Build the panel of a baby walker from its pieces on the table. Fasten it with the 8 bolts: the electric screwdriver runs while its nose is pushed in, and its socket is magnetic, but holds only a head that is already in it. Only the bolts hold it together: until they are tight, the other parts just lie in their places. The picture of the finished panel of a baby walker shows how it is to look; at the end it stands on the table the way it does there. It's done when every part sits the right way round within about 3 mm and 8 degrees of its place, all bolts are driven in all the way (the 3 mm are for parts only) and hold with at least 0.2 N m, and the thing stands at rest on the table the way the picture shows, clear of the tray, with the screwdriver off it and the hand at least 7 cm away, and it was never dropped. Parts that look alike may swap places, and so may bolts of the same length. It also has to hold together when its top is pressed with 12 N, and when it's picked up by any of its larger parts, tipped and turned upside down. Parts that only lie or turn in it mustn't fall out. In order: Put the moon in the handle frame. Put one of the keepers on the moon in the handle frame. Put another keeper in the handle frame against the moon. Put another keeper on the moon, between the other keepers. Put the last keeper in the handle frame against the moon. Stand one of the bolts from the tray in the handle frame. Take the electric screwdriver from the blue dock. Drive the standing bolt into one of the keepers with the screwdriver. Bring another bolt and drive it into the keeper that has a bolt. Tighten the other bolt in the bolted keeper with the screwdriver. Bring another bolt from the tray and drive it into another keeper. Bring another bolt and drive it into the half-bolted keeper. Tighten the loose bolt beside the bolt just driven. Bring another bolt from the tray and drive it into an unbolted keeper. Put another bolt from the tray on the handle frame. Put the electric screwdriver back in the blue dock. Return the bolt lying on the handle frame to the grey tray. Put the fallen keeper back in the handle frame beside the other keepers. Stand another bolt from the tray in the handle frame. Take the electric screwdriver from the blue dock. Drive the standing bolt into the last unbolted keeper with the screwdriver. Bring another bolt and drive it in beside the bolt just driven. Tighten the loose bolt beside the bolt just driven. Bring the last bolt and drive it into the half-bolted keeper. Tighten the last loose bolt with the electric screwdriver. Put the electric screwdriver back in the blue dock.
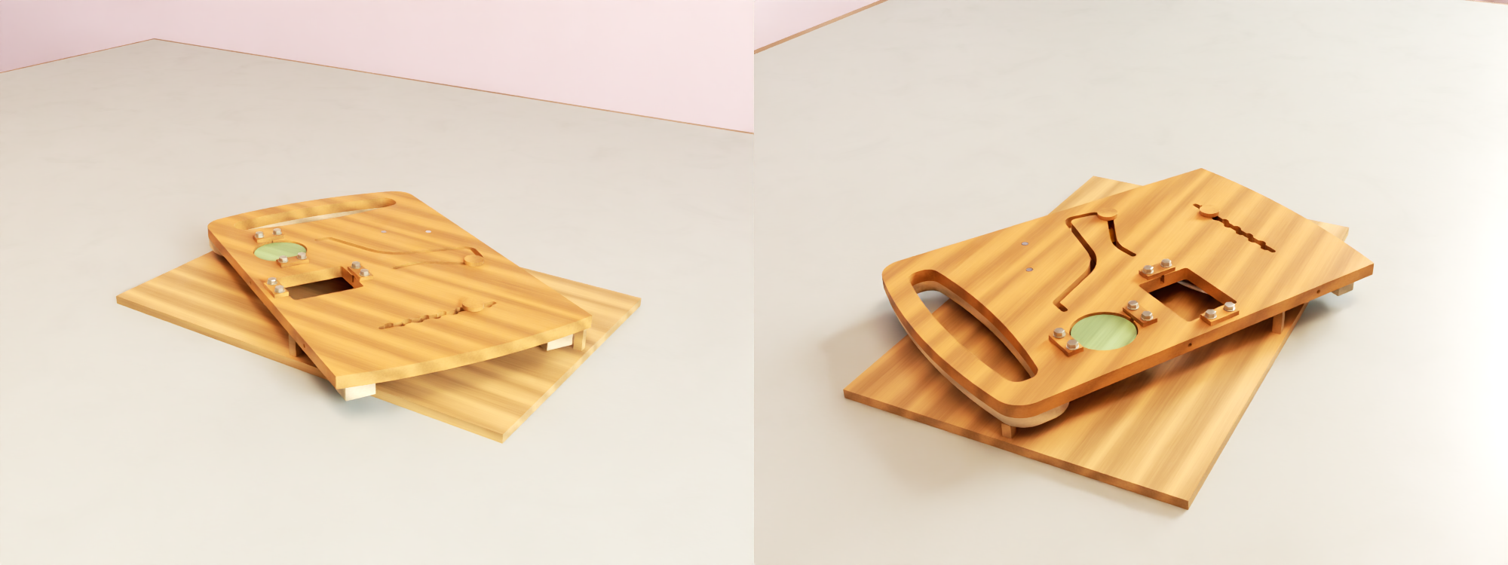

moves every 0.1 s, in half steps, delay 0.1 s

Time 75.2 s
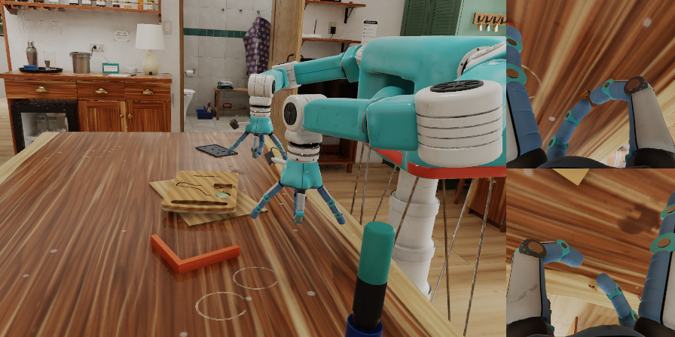C517 R504581550500600500526500597024t500481610i590500614m500518610r414500616e529523618 L519580436500600501507499600004t500509611i586500616m500491611r413500616e556517374

R538498595501512497500i503500497r491500493 L440496574501498502500r496500497
R540502594501512497500m500501501r496500496 L440496573499496503500
R536508591500510500500r497500497 L440496573
R535514585500508500500r497500497 L438498575501496502500
